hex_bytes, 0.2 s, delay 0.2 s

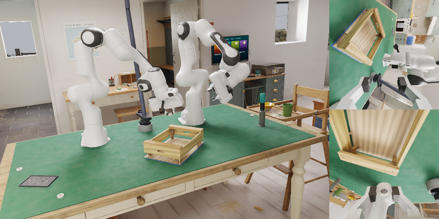R 3 460 1569, 27 95 13, -92 22 33, 27. L 254 359 1563, -82 43 -37, -39 -90 -17, 48. Camera 650, -2 27 96, 100 6 0

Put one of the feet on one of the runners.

74B81E8E66E08DC70FFFF7416956C48E880D7FD658
